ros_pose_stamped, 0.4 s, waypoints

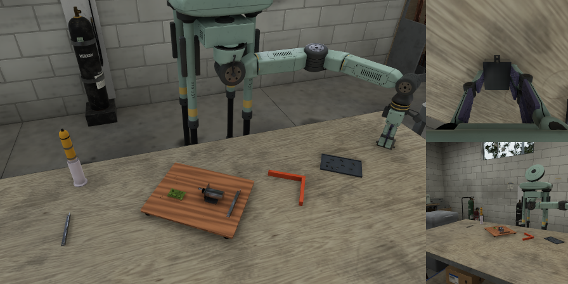R 573 569 27, 0 -1 -100, 60 -80 0, 48. Base. Camera 1390 -403 779, -78 22 -58, 28 96 -1
pose: {position: {x: 0.5735, y: 0.5690, z: 0.0271}, orientation: {x: 0.949, y: 0.315, z: -0.001, w: 0.002}}
gripper: {position: 0.0484}
base: {forward: 0.0000, left: 0.0000, turn_left: 0.000}

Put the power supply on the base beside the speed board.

pose: {position: {x: 0.5733, y: 0.5693, z: 0.0272}, orientation: {x: 0.949, y: 0.315, z: -0.001, w: 0.001}}
gripper: {position: 0.0386}
base: {forward: 0.0000, left: -0.0001, turn_left: 0.000}
